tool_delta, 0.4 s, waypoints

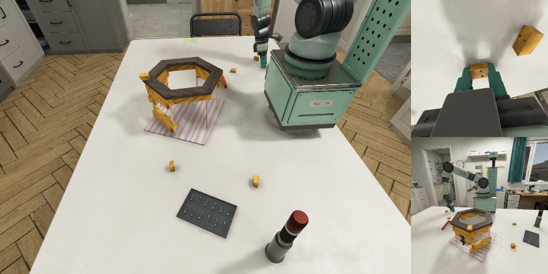R 321 566 1113, 25 97 -6, 26 -1 96, 31. Camera 584, -1 72 70, 100 1 0

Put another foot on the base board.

R499500496500500500490
